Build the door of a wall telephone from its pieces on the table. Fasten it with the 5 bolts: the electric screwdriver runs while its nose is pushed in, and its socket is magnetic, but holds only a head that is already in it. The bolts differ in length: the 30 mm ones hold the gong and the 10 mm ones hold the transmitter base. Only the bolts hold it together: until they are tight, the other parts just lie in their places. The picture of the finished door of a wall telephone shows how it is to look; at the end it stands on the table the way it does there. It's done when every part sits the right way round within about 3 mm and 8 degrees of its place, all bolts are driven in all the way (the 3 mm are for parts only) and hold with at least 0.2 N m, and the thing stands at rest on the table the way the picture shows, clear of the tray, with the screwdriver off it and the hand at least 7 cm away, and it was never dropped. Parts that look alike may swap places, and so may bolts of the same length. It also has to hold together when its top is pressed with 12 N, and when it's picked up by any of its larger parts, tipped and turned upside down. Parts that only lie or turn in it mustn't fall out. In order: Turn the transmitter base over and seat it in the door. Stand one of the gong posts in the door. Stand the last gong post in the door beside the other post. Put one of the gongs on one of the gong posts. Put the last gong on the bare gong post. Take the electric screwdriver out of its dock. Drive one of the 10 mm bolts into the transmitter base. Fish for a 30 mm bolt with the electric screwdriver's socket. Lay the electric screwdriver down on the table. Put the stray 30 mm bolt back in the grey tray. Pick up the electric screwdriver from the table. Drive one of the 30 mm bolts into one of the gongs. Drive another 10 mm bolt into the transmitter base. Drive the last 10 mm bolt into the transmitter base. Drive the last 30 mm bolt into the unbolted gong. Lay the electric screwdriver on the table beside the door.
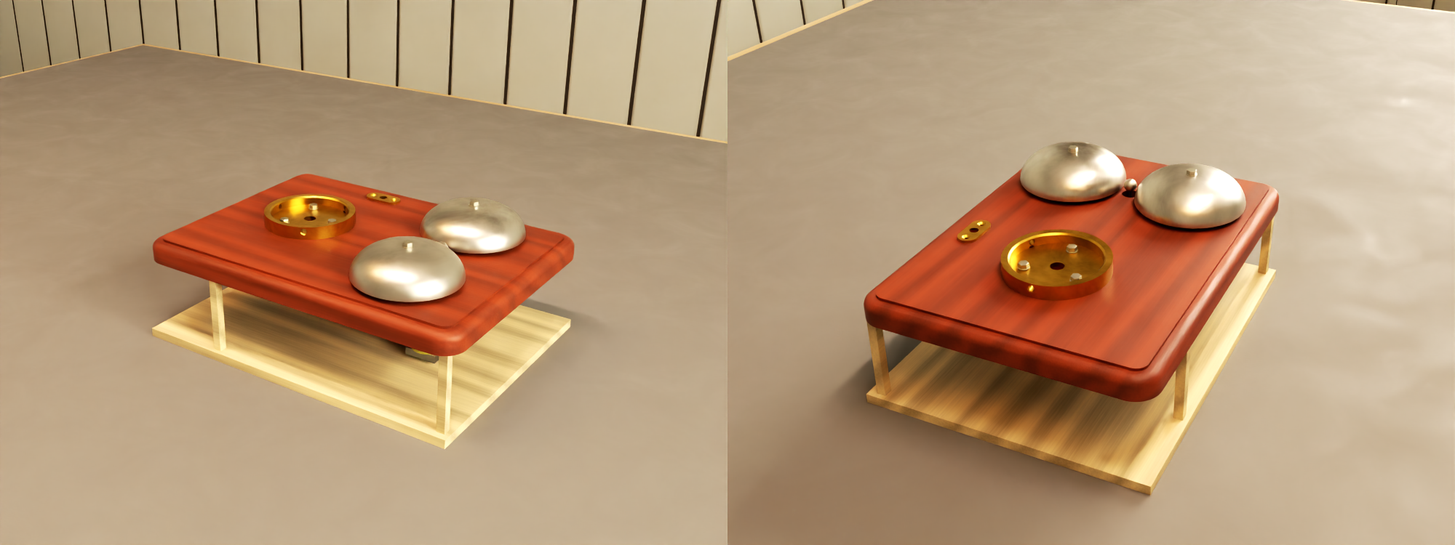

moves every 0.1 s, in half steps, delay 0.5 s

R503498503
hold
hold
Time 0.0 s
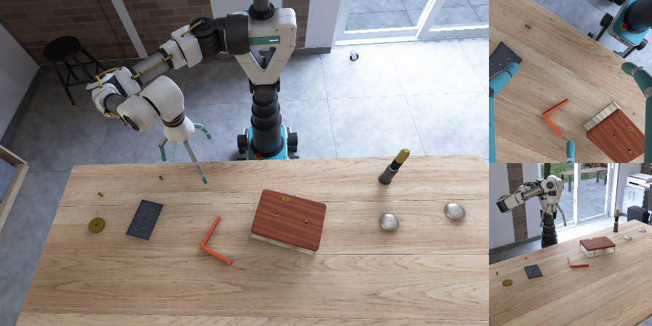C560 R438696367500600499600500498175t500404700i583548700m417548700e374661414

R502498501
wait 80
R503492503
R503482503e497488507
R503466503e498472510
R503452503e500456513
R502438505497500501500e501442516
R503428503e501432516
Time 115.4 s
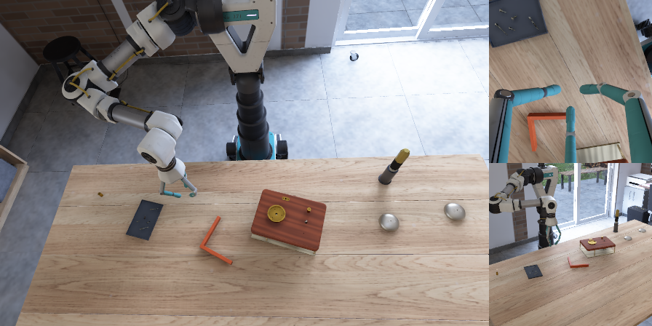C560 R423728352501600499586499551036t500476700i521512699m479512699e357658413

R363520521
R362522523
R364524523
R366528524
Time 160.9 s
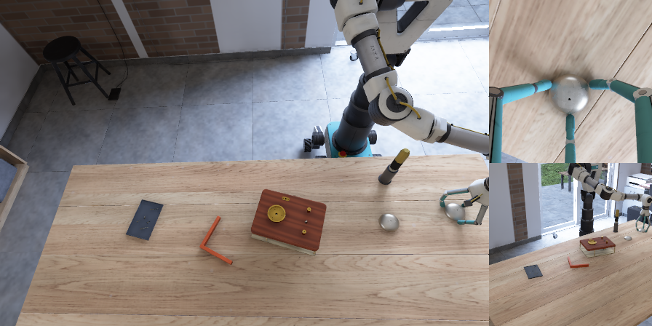C560 R668759338501600500502500600068t500459700i535520700m466519699e592671390

R504500579m500501501
R504500579t500504499i495497499m505499499
R503500576t500507499i491495499m509496499
R502500578t500506499i493496499m507497499
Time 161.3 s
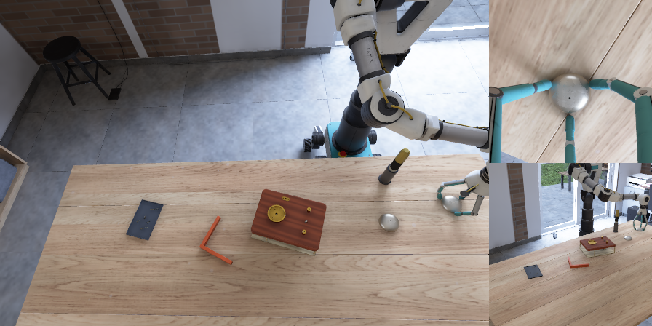C560 R668759346501600500502500600070t500459700i536520699m464520699e586674390

R504500579t500504500i498498500m501499500
R504502579t500503500i501500500m498501500
R504502579t500503500i502500500m497501500
R504500579t500503500i503501500
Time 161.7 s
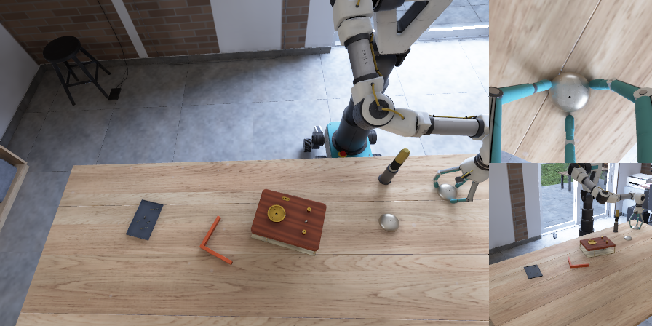C560 R668759359501600499502501600068t500459699i535520699m465519700e581678391

R503498574m498501500
R505500566t500502500i499500500
R505500553t500502500m500501500
R502500538
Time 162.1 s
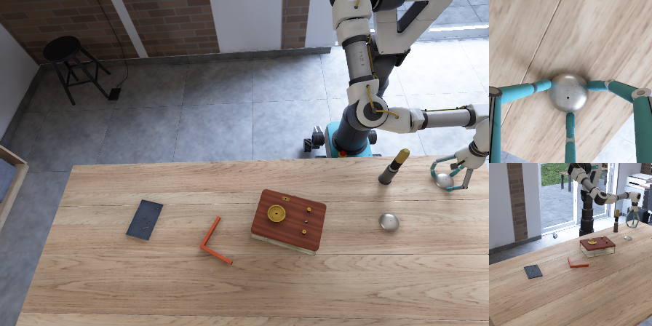C560 R669759371501600499502501600064t500458699i532518699m469518699e579681393

R503500523t500503500i498499500m501500500
R501500512i498499500m501499500
hold
hold
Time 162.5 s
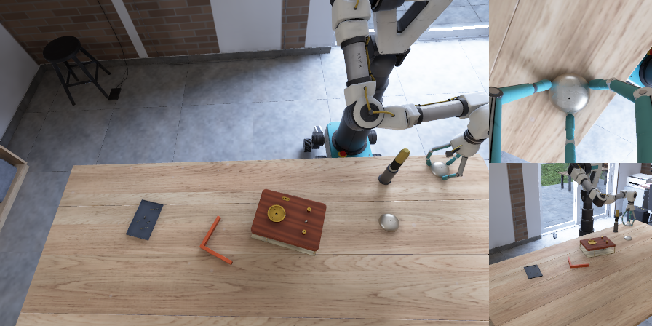C560 R669759383501600500502500600067t500459700i535519699m466519699e577684395

Ri499500500m500501500
hold
Rt500502499i500500501m499501500e502532525
hold
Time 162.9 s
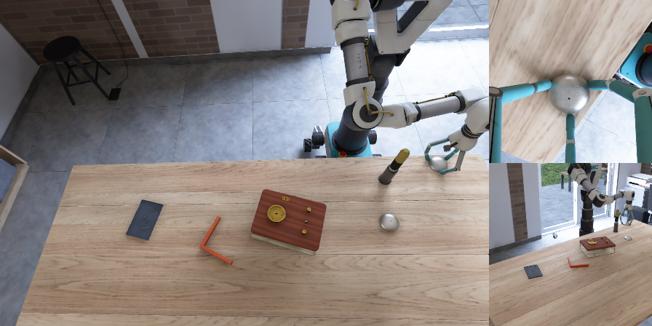C560 R669759387501600500502500600066t500459700i533519699m467519699e577686396

Rt500501500i500499500
R502500505i500501500
R503500508
R503500512
R502500519
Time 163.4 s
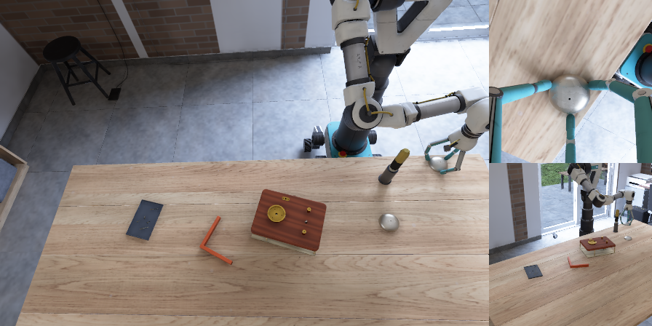C560 R669759387501600500502500600066t500459699i533519699m467519699e577686396

R502500521
R501500522
R501500522
R501500522i500499500
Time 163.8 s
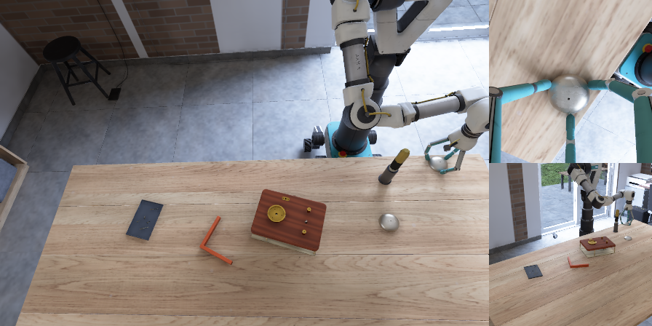C560 R669759388501600500502500600067t500458700i533519699m466520699e578690399

R503500523501500498500
R501500522
R502500519
R501500516i501501500m499501501
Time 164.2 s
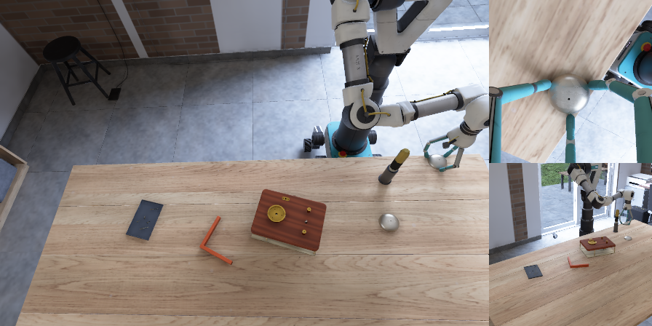C560 R669759391501600500502500600067t500458700i533520700m466520699e578690399

hold
R502498501500500500500
Rt500503500
hold
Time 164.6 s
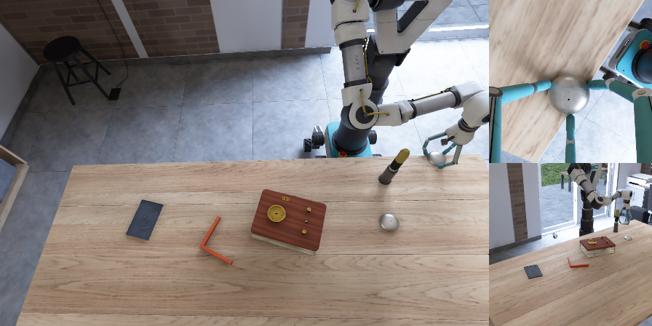C560 R669759394502600500502500600067t500458700i534519700m466520699e577692400

hold
hold
hold
hold
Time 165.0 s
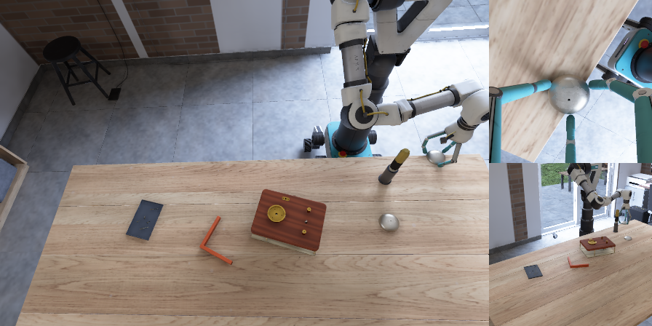C560 R670759395502600500502500600069t500458700i534520700m465521700e577692401

R502500501
hold
hold
hold
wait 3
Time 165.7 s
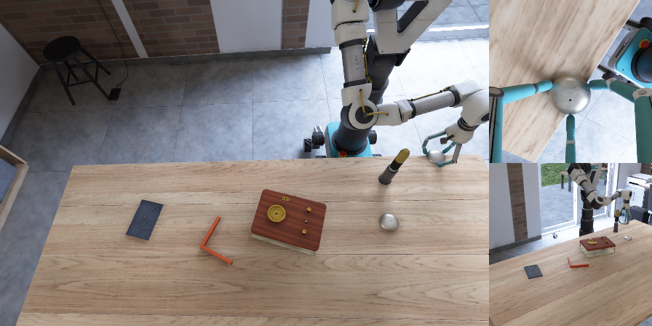C560 R670759395502600500502500600067t500460700i534520700m465521700e577692401

Rt500500499
hold
hold
Rt500499500
hold
Rt500500501
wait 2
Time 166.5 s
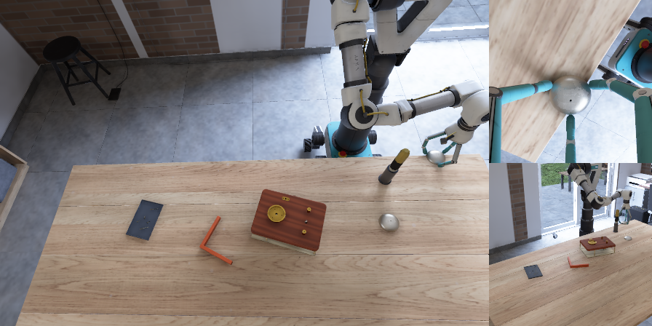C560 R670759395502600500502500600068t500460699i535520700m465521700e577692401

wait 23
Rt500500499
hold
hold
Rt500500501
hold
hold
hold
hold
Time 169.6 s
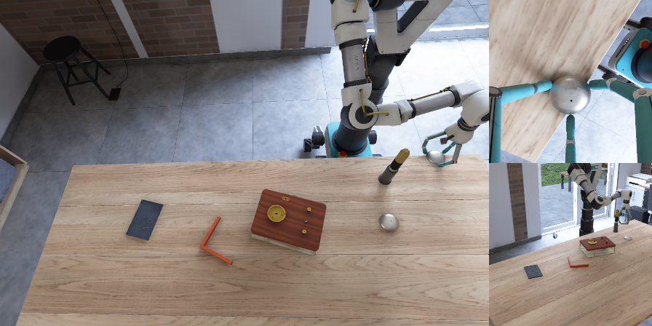C560 R670759395502600500502500600068t500459700i535520700m465521700e577692401

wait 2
Rt500498500i502501500m498501500
Rt500496500i504502500m497501500
R502500501499500502500t500495500i503502500
R502500501495500502500
R501500503488500501500t500497500
R502502505482500501500
R502502505478500501500t500501500
R502502505482500501500
hold
Rt500501500
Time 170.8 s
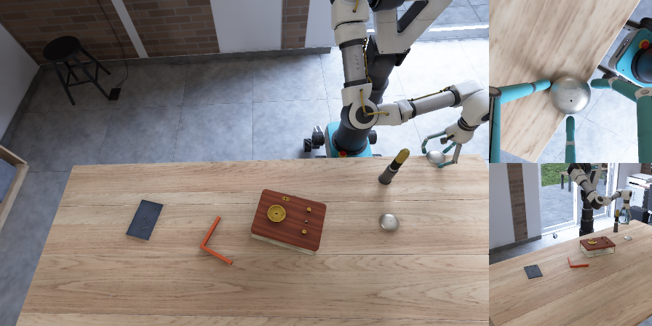C560 R670759395502600500502500600074t500456700i538522699m463521700e577692401

hold
hold
hold
hold
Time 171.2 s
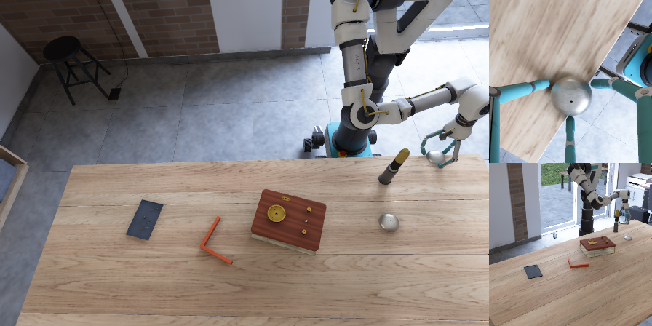C560 R669759395501599489502511599075t500455700i538522699m462521700e577692401

R502500501
R502502501
R501504503
R503504503
R501504503
R502502501
hold
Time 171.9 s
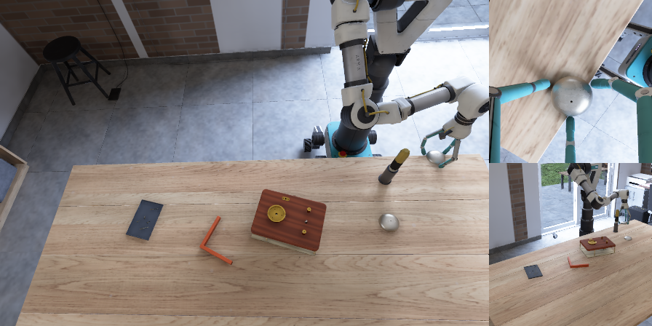C560 R670760394501599487502513599075t500456700i538522699m462521700e578692401

R502500501
hold
hold
hold
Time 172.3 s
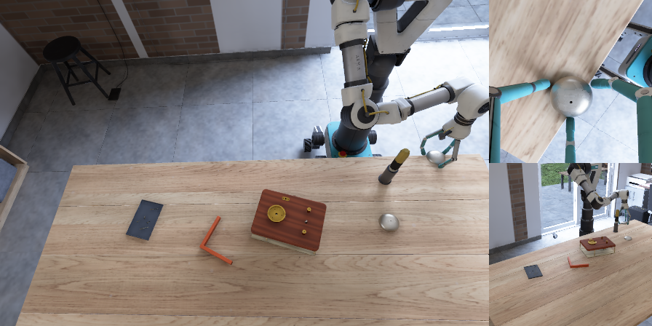C560 R670760395501599487502513599075t500456700i538522699m462521700e578693401

hold
hold
hold
Rt500501500i499499500m501499500
R502502501t500505499i493496499m507496499
Rt500506499i492495499m508496499
Rt500507499i492495499m508495499
Ri493496499
Rt500506500i492496499m508495499
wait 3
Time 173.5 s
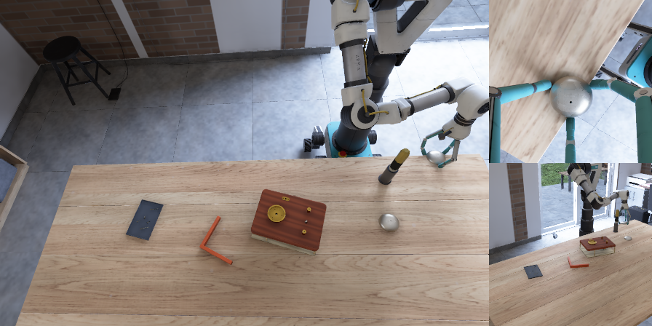C560 R670761394501599487502513599068t500459699i535520699m465520699e578693401

Ri493495499
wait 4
R501500503
R501498503
R501496503
R500492500i492496499
R500488500m508496499
R502484496
R502484495
R503484484504500500500
R503486470506500501500
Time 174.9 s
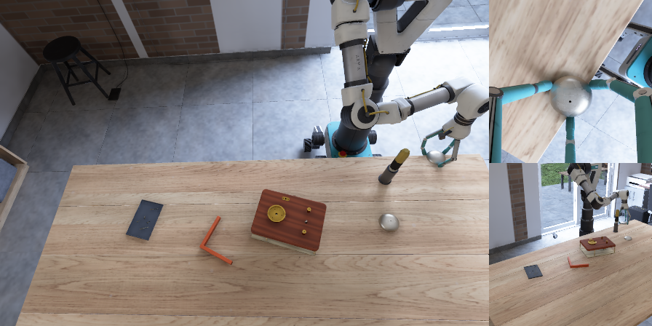C560 R670760395501599487502513599067t500461699i535519699m465520700e578693401

R501488459509500500500
R501490454509500500500
R503490451509500500500
R501490450509500500500
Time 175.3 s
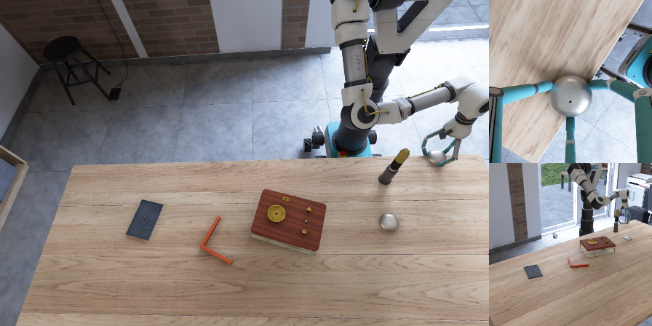C560 R669759394501599487502513599066t500461699i535520699m465520700e578692401

R501492454509500500500i492497499m509496499
R501494463
R502494477504500500500
hold
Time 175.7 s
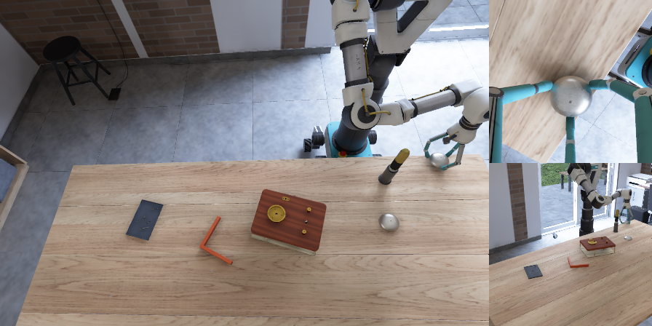C560 R670757389501600492502508600066t500461699i535520699m465520700e577690399

R502496496
hold
hold
Rm509497498
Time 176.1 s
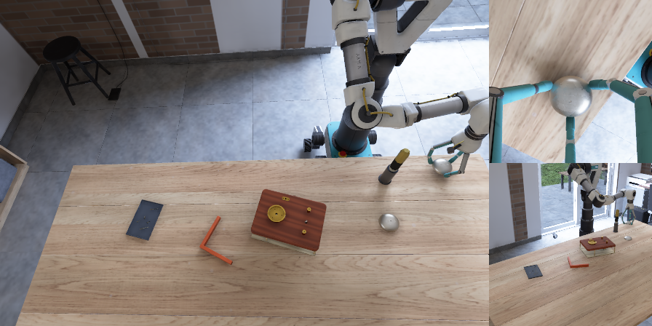C560 R669756381501600497502503600066t500461699i534520699m466520700e578687397

hold
Ri491497499
R498494499m508496499
R496490494
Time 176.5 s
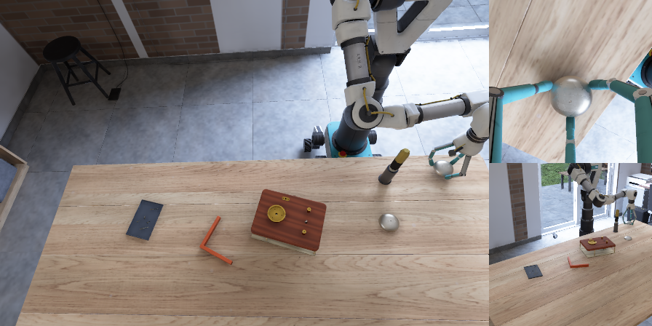C560 R669756379501600498502502600066t500461699i534520699m466520700e578686396

R489482486
R482476481500502500500
R474466470
R468458464500504500500
R460450453500504500500
